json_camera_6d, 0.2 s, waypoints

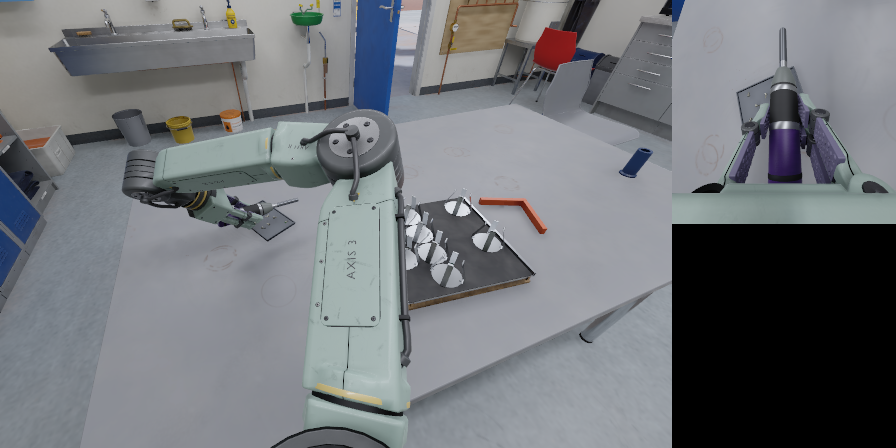R -211 -24 704, 39 22 89, 48 78 -40, 32. Base. Camera 545, 0 -74 -67
{"arm": {"position": [-0.211, -0.024, 0.704], "rotation": [0.782, -0.589, -0.202, 0.482, 0.778, -0.403], "gripper": 0.032}, "base": [0.000, 0.000, 0.000]}

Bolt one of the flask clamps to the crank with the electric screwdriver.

{"arm": {"position": [-0.228, -0.008, 0.689], "rotation": [0.799, -0.600, -0.047, 0.534, 0.743, -0.404], "gripper": 0.020}, "base": [0.000, 0.000, 0.000]}
